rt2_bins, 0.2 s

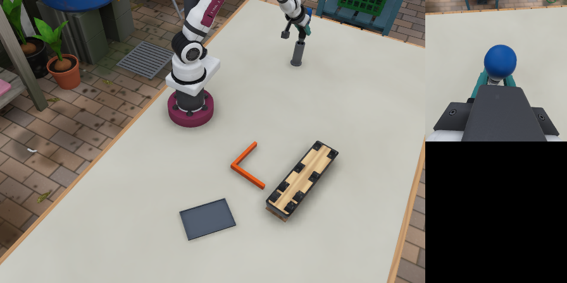R 242 469 916, 14 63 -77, 98 -22 0, 29. Camera 539 -804 1764, -31 55 -78, 87 49 1

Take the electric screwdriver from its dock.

0 128 127 152 128 128 128 255
